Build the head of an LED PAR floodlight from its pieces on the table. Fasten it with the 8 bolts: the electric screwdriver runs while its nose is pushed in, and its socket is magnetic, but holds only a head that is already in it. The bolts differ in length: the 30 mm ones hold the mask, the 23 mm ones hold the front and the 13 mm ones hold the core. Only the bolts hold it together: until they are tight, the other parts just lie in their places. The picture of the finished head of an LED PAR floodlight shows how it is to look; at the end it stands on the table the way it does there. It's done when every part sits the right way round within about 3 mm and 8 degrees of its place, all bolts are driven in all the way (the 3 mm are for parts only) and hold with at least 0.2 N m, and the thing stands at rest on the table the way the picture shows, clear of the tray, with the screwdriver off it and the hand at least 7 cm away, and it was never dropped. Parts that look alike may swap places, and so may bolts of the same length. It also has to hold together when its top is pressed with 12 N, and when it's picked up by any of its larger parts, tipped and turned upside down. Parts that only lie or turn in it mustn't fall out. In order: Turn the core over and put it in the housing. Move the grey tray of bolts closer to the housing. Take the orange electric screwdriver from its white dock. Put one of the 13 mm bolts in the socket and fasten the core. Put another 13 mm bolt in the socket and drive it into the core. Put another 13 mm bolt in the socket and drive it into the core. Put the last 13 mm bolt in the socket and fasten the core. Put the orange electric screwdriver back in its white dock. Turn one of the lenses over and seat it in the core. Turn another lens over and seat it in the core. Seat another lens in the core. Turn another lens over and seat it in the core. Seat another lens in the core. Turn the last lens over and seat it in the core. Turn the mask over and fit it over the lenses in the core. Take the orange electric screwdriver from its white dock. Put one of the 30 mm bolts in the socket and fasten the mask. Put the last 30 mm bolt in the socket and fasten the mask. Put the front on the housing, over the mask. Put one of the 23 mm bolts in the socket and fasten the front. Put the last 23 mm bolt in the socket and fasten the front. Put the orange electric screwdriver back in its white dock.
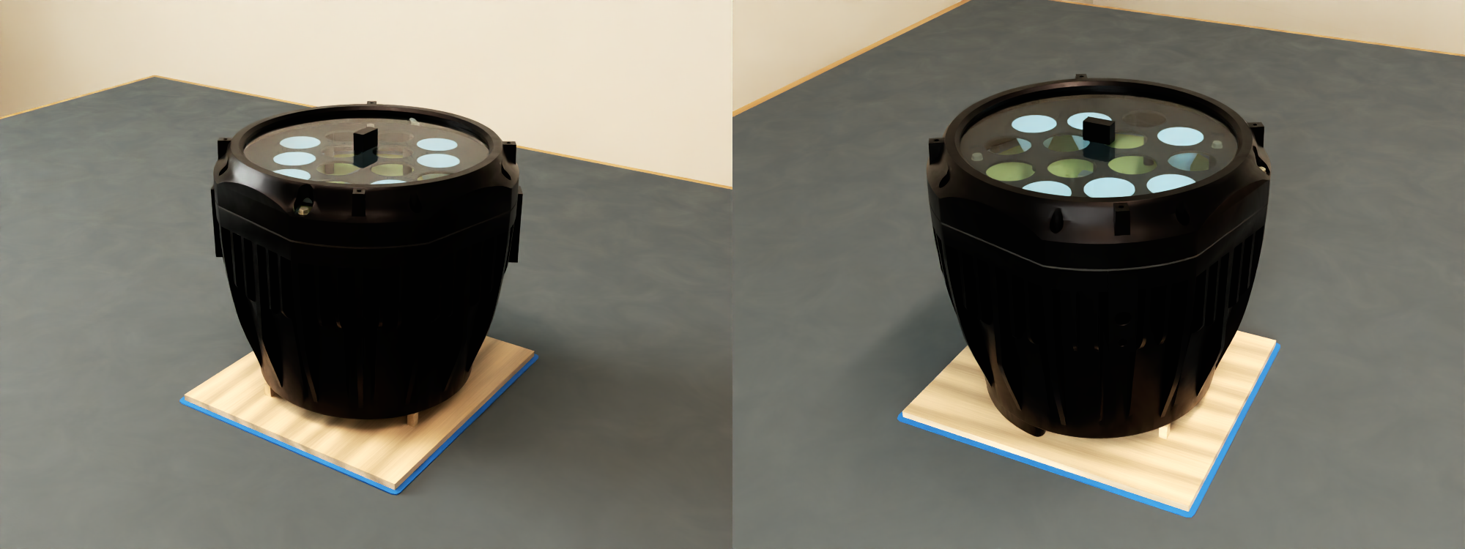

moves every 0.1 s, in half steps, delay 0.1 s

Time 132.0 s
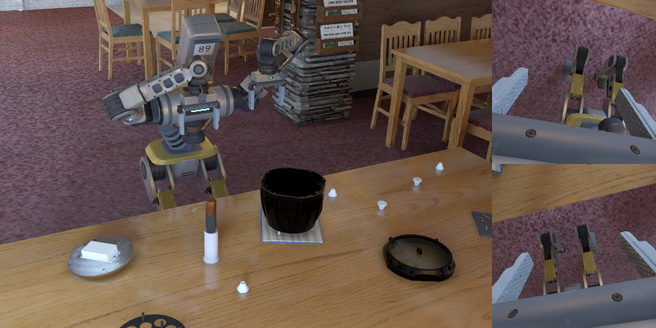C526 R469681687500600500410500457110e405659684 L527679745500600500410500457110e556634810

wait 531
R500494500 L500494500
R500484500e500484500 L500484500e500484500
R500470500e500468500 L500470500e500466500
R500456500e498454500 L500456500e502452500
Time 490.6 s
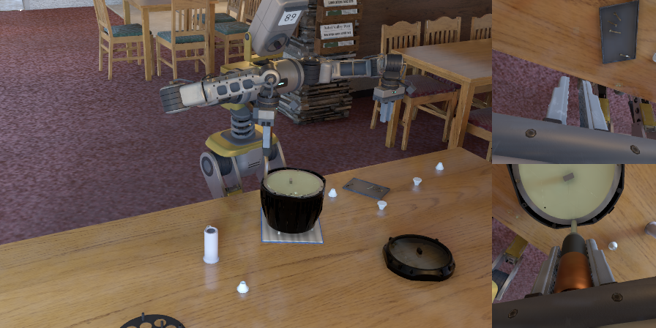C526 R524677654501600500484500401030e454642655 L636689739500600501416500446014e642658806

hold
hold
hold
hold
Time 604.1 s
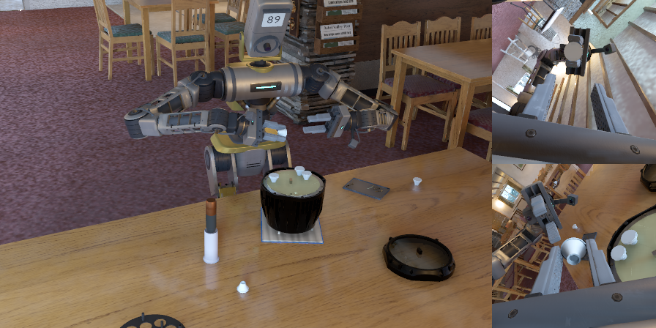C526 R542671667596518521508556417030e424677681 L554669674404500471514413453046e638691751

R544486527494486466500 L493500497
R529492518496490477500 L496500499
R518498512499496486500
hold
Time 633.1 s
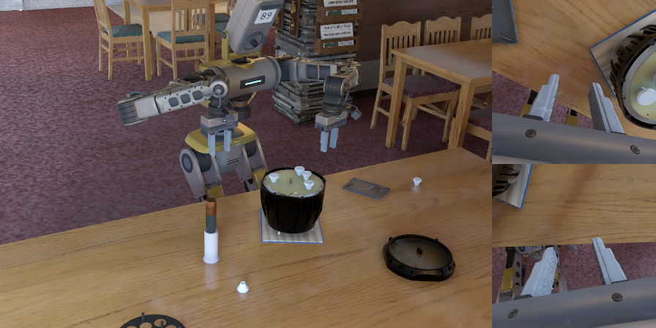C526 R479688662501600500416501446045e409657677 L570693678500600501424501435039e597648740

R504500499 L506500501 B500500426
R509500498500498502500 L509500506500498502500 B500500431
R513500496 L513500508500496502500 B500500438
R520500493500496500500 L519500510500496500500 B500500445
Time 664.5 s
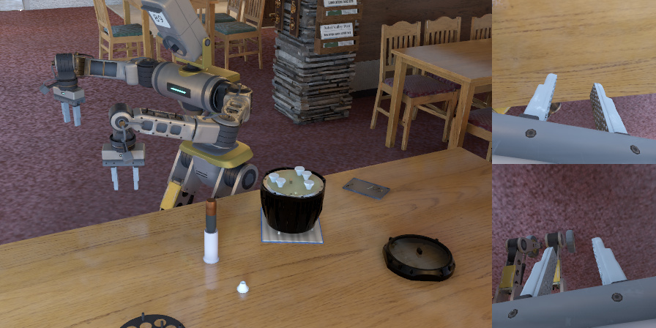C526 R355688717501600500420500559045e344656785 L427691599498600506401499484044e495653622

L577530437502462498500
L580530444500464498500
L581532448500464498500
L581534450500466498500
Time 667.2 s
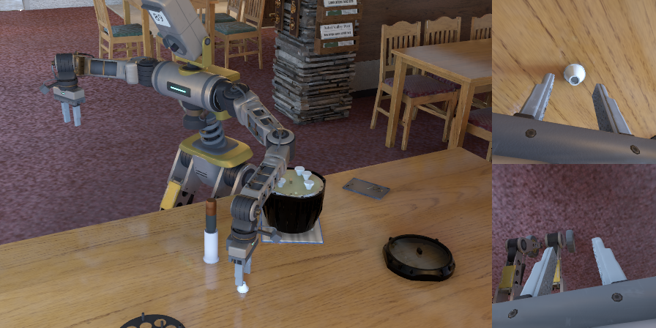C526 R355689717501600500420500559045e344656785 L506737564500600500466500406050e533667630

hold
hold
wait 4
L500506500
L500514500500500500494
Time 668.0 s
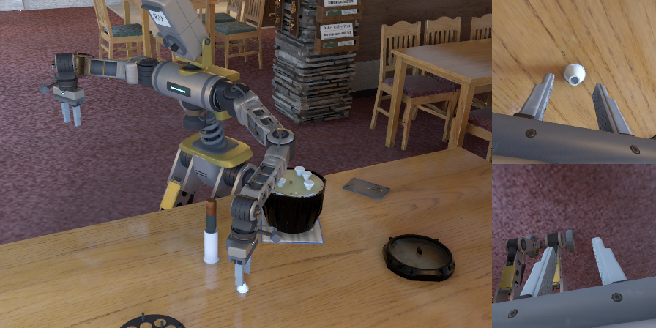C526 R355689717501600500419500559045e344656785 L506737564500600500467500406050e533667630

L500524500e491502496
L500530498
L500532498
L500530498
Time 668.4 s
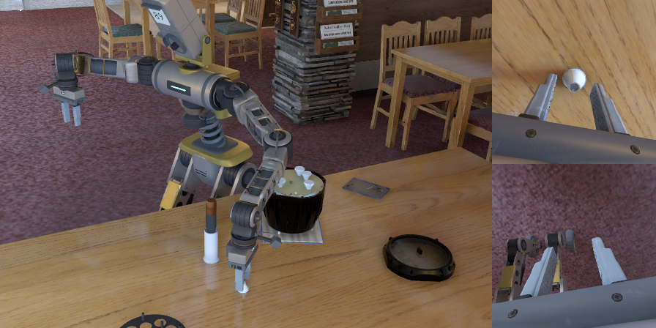C526 R355689717501600500419500559045e344655785 L506743564500600500467500406044e530669629

L500520500
L500512500
hold
L498504500
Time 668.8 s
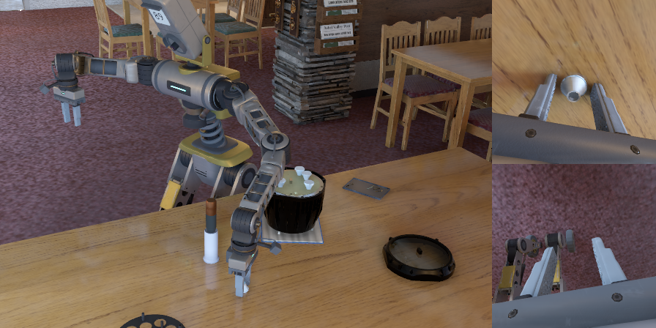C526 R355689717501600500419500559045e344655785 L506746563500600500467500406044e529670629

hold
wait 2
L500504500500500500491
hold
hold
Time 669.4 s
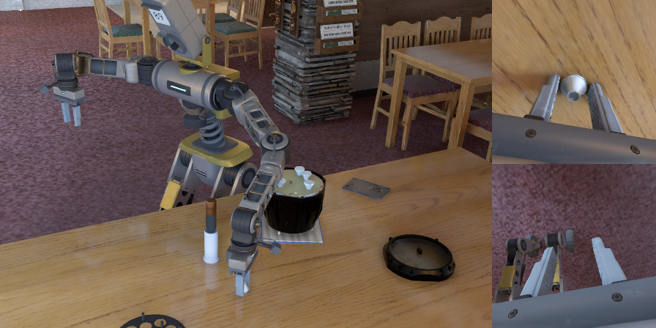C526 R355689717501600500420500559045e344655785 L506746563500600500467500406035e529671629

hold
L498504500500500500496
hold
L498504500500502500468
hold
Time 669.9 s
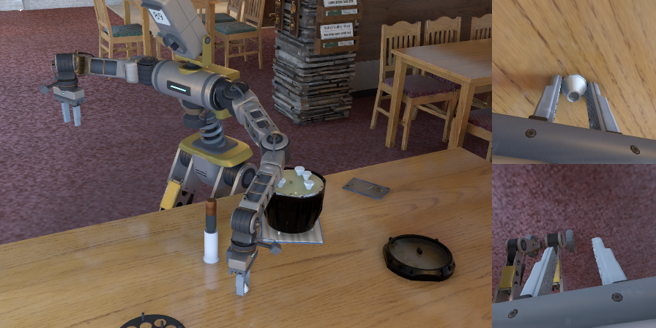C526 R355689717501600500419500559045e344655785 L506746563500600500467500406031e529671629

L500504502500500500500
hold
hold
hold
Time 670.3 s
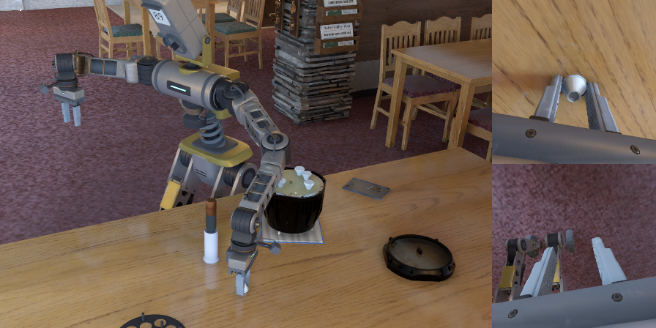C526 R355689717501600500419500559045e344655785 L506746563500600500467500406031e529670629

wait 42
R503498494499502496500 L500498500
R508492487496502491500 L498492500
R517484475491504482500 L498478500
R527478464489508473500 L498464500
R536470450485512463500 L489450502504500503500
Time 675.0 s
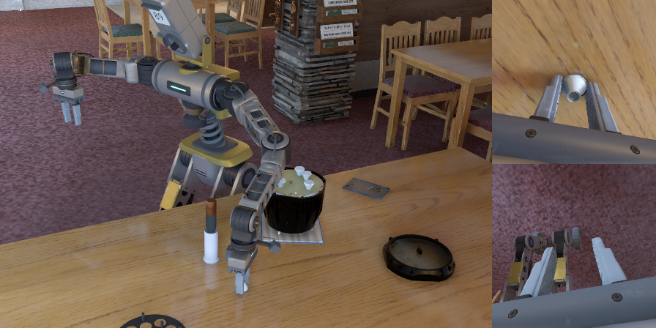C526 R357687714508600497421508561045e344655784 L506744564500600500467500406031e530670629

R544464437480516454500 L476442508505500505500
R548458430477518449500 L463434513507498507500
R552452426475518447500 L452432517510498510500
R551450424475518447500 L440432525514498513500
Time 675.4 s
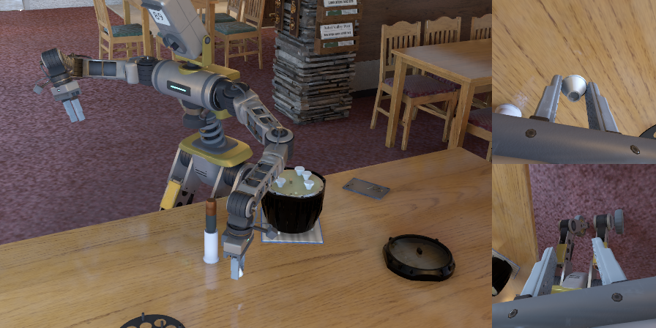C526 R366679702538591481436540565045e343657779 L501732565497600503467502406031e531666629

R549450424476518445500 L431434534517498515500
R547448423476518445500e499522482 L426434537517500517500
R545446423474518444500 L424434537517500517500e481484490
R543444423473518446500 L421436540519498518500
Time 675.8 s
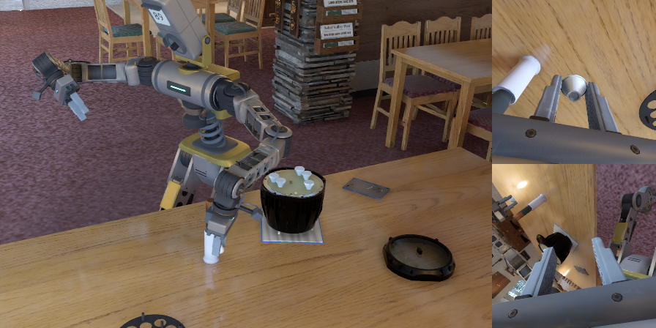C526 R377668685566564460468572562045e343661773 L487717572486598514468509406031e529663628

R541444424475518447500 L419434542519498518500
R538450428477518449500 L418438546519498518500
R539452432478516453500 L418438548519498520500
R539460442483514462500 L419442550521498520500
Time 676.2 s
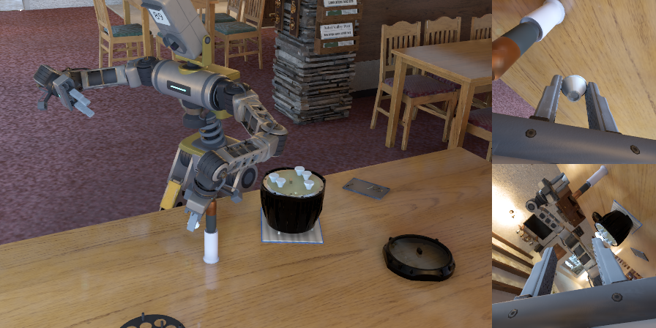C526 R387655667578521441512587547045e344671766 L468701582471592528467518407031e523660625

R538470450485510471500 L423444551521498520500
R536480458490506480500 L425446553521498520500
R533488465494504489500 L427444555521498520500e489494496
R529496475 L428444558521498520500
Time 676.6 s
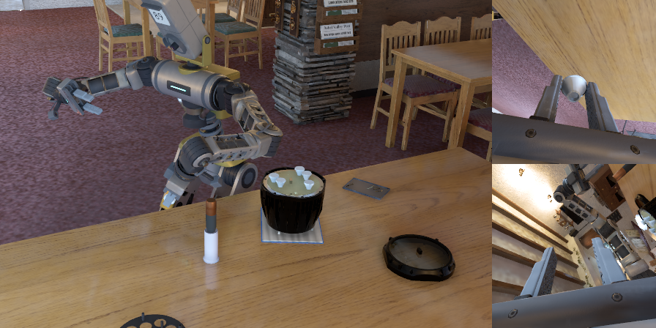C526 R395649656576500435532587538045e346676758 L451689593458581541465527410031e520660624

R524498480 L432442560521498520500
R517500487 L431440562520498522500
R508502489 L431440564522498522500
R503502494 L431440566522498522500
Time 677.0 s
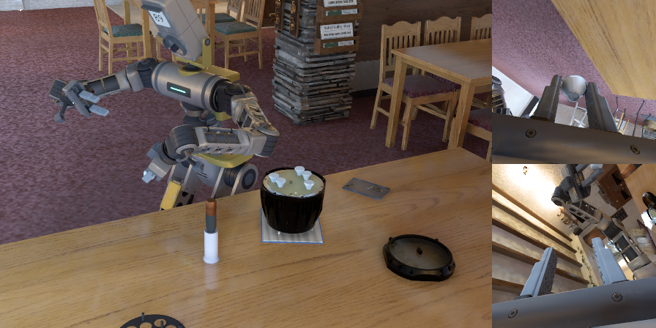C526 R399649652575499434533587537045e347676754 L436676607446567551462535414031e517661624

L433442567522498522500
L438442568524498523500
L442442571524498525500
L441444574526496525500
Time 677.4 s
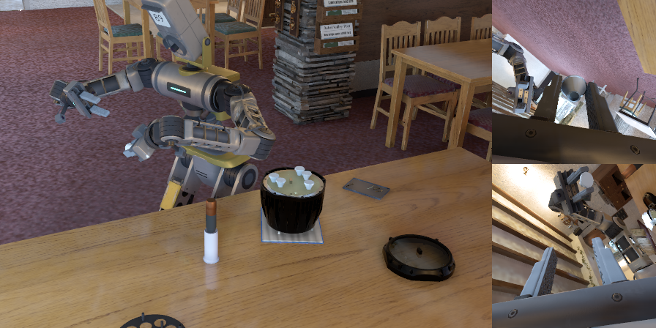C526 R400649652575499434533587537045e347676754 L423665620437550560457542420031e515662623

L441448576526496525500
L445454575527498528500e491520502
L451460574527498528500
R500500500 L461470566524498525500
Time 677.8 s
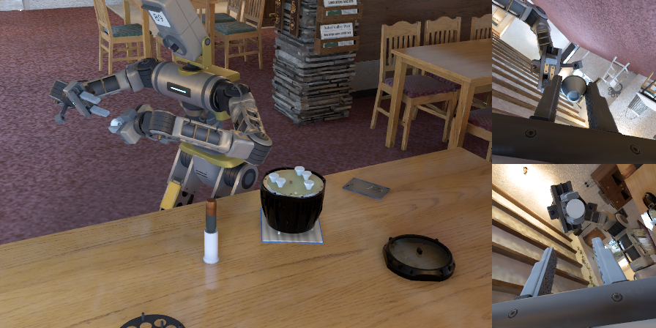C526 R400649652575499434533587537045e347676754 L410653638428521566449548429031e513668624

L467480555521498520500
L477488538515498515500
L485494526510498510500
L493498513
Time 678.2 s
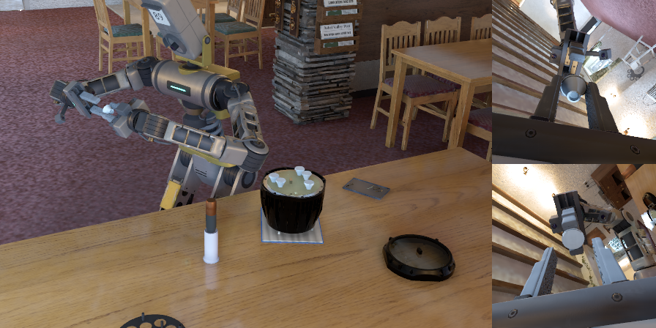C526 R400649652575499434533587537045e347676754 L403649649425503566444550434031e511673624

L497500504502500502500
L500500500
hold
hold
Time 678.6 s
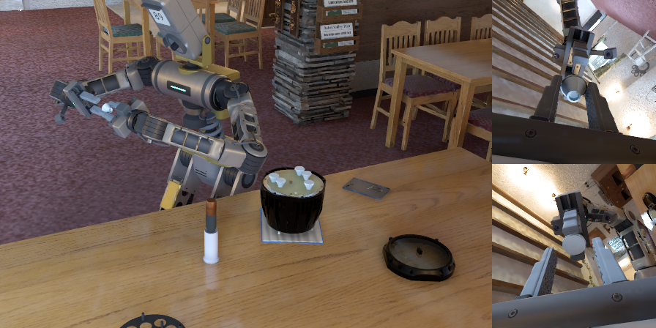C526 R400649652575499434533587537045e347676754 L403649650425500566443550435031e510674625

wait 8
R502500498
R505500495500502500500
R512498492
R517498487500502498500
R519498483
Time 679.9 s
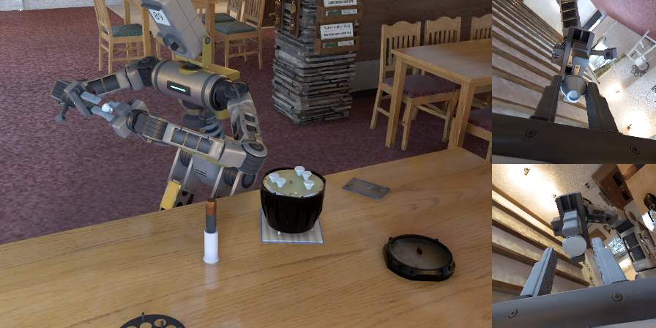C526 R401648651575499434534587537045e348675752 L403649650425500566443550435031e510674625

R515500485500502500500
R510498490
hold
hold
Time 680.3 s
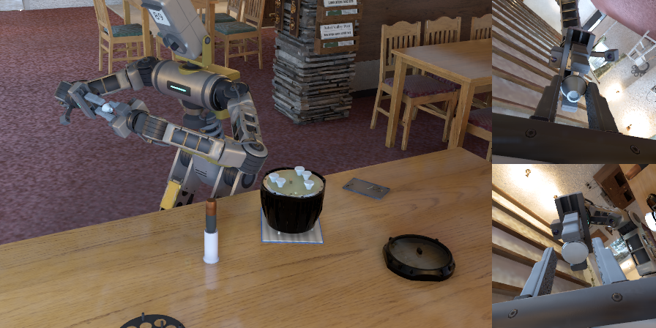C526 R404648648574499433534587536045e348675750 L403649650425500566443550435031e510674625

hold
hold
R500500500500500500460
R500502500500500500460
R498500500500500500469
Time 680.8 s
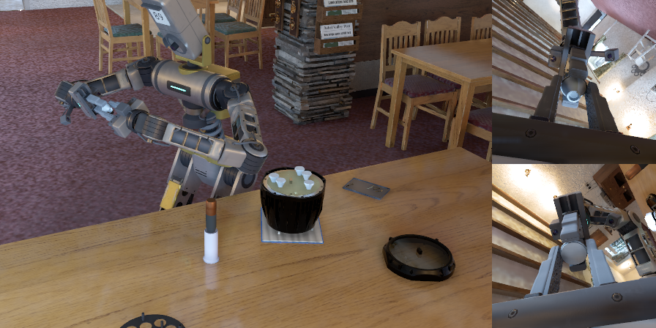C526 R404648648574499433534587536030e348675750 L403648650425500566443550435031e510674625

hold
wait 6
L502500500500500500515
hold
hold
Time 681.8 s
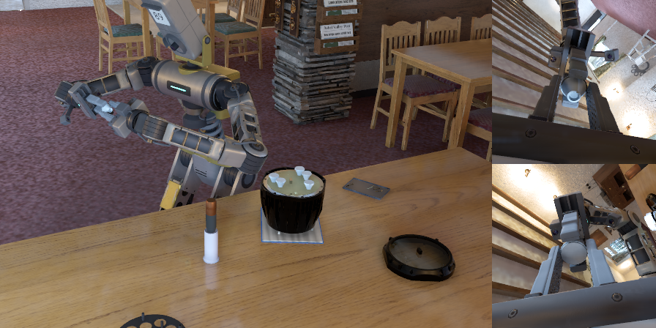C526 R404648648574499433534587536030e348675750 L403648650425500566443550435045e510674625

L500500500
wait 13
L503500496
L508500491
L517500485
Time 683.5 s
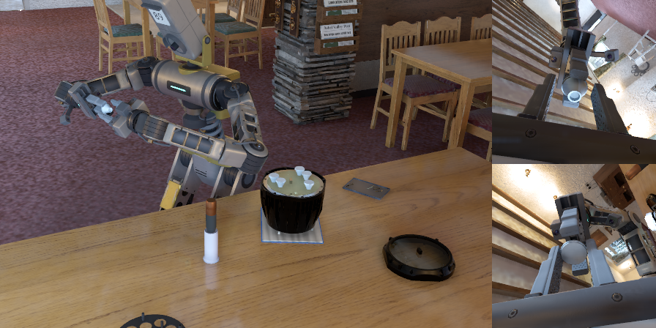C526 R404648648574499433534587536030e348675750 L404648649425500566443550435046e511674625

R500500502 L526502479498502500500
R497500506 L536504472494506501500
R493500507 L542506469487512504500
R490500508 L545510476481518505500
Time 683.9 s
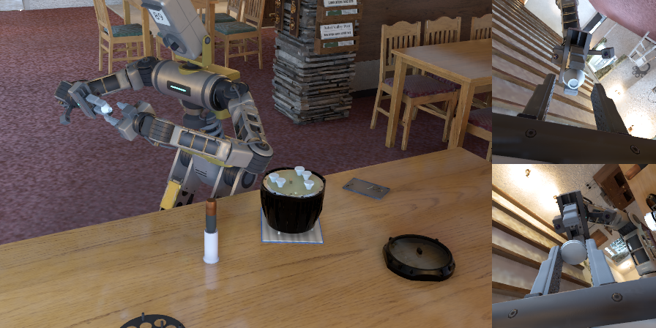C526 R403648649574499433534587536030e348675751 L411649643428503569439546435046e515674625

R490500508 L546514480475524505500
R493498507 L545520488466532508500
R493500505 L542524494457538510500
L539528497455540510500
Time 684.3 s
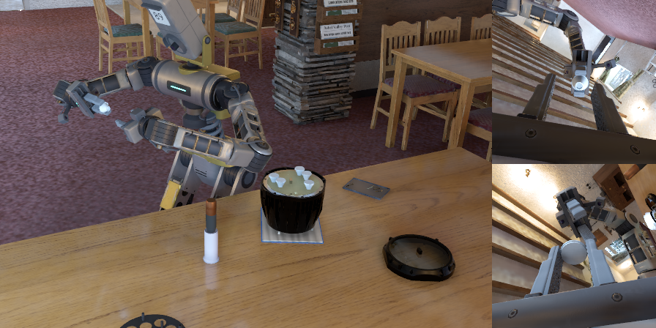C526 R402648650574499433534587536030e348675752 L420653640441514580426530440046e513673625

L541528498455542510500
L541528498455542510500
L542528496453542510500
L540528491453542510500
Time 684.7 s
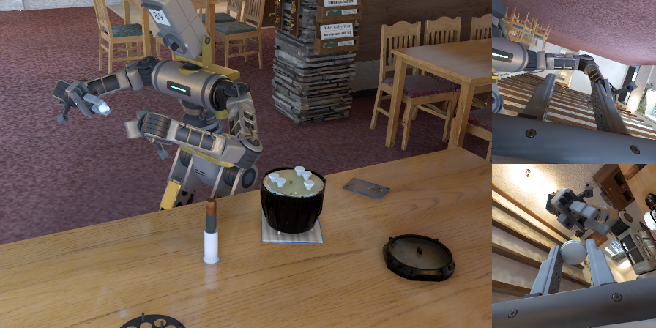C526 R402648650574499433534587536030e347676753 L430659639468542585407503463046e505668623

L541528489455542510500
L541530489455542512500e499468496
L538528491455542512500e513458496
L539526487455540510500e523450498
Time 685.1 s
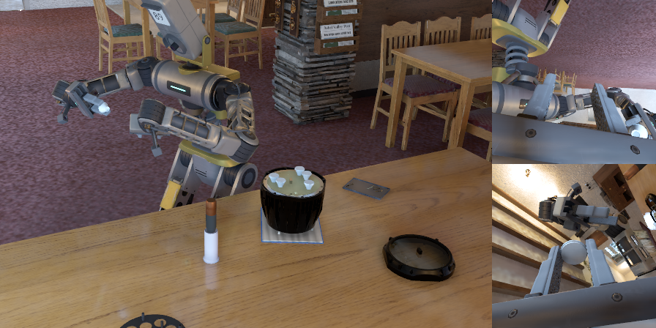C526 R402649650574499433534587536030e347676753 L437665637486564575401489491046e503664622

L539528485453540510500e528450501
L537528485453542512500e530458502
L537526485455542512500e532470504
L536526482455540510500e535470507
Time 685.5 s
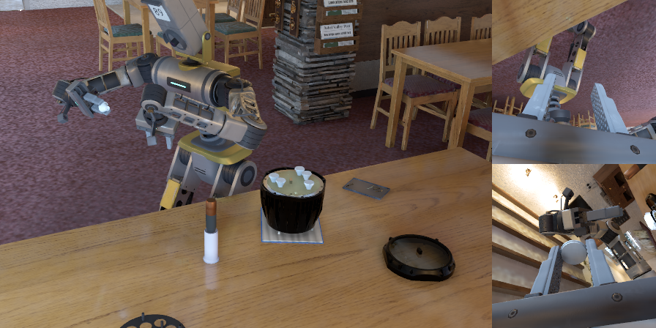C526 R402649650574499433534587536030e348675753 L447672634501588548406484531046e511652622

L534522482455540510500e543462510
L534520484457540510500e546464513
L530520483459538511500
L525518484466532508500
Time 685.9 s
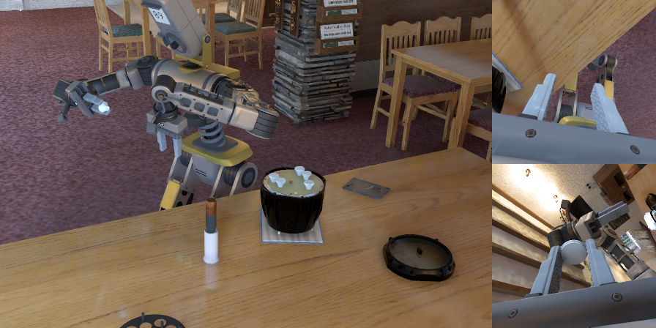C526 R402648650574499433534587536030e348675753 L454676630503599516421492561046e520646625

L521512488473524505500
L514508492481516505500
L509504496489510504500
L505502497496506501500
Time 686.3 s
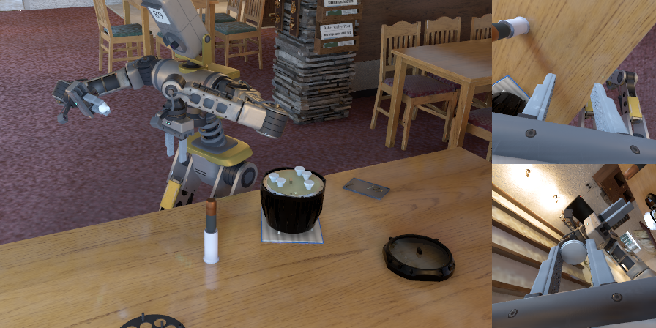C526 R402648650574499433534587536030e348675753 L457678628500600501430499571046e524647626

L500502500498502500500
hold
L500500500
hold
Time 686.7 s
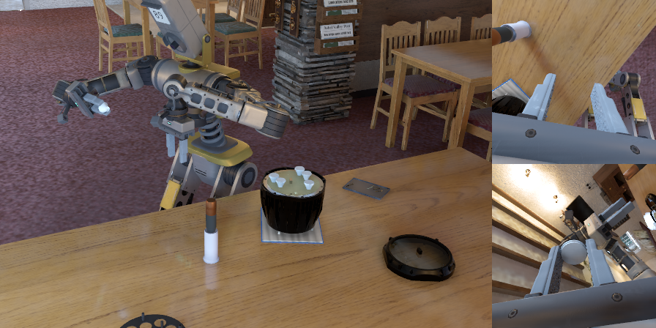C526 R402648650574499433534587536030e348675753 L457679628500600500431500572046e525647626

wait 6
B500500503
R505500497 L506500499500498500500 B500500509
R512500492500496500500 L514500499500496500500 B500500516
R519498487500494500500 L523500498500494500500 B500500524
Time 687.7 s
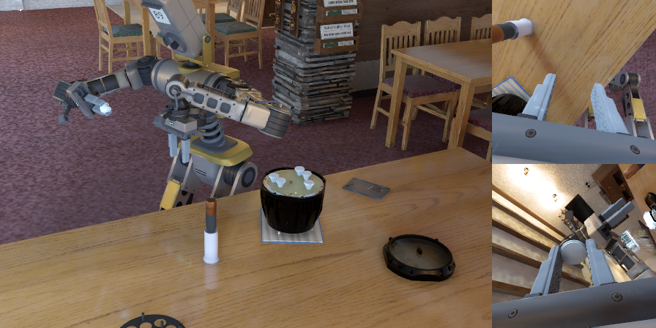C526 R404648649576499434533587537030e348675751 L460679628500600500429500570046e527647627

R523498486500494500500 L527500499500494500500 B500500532
R525500486500494500500 L528500501500494500500 B500500540
R525500486500494500500 L528500501500492500500 B500500547
R525500488500494500500 L526500501500492500500 B500500553
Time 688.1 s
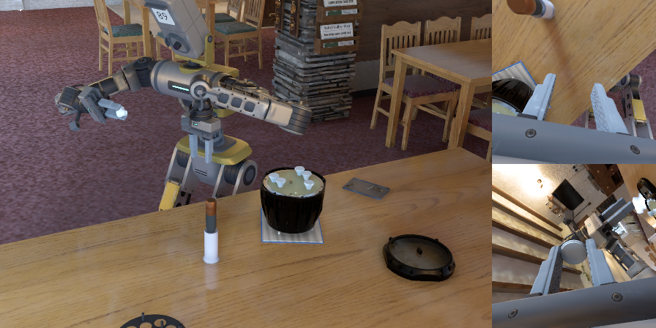C526 R422648639586499449526587543030e350675729 L481679628500600499418501557046e547648639

R522500490500494500500 L524500502500494500500 B500500559
R522500494500494500500 L524500504500496500500 B500500564
R521500496500494500500 L521500506500496500500 B500500569
R519500495500496500500 L519500508500494500500 B500500573
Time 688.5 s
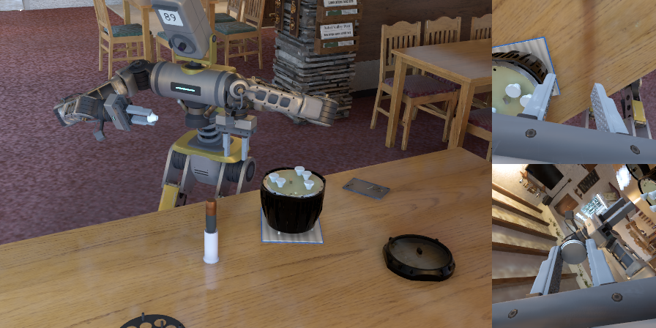C526 R447648631596499471516587548030e358676703 L507679634500600499407500536046e569649660

R517500497500496500500 L517500507 B500500577
R514500499500496500500 L513500507500496500500 B500500580
R512500500e504492491 L511500504 B500500582
R508500501500498500500 L507500503500498500500e504500509 B500500583
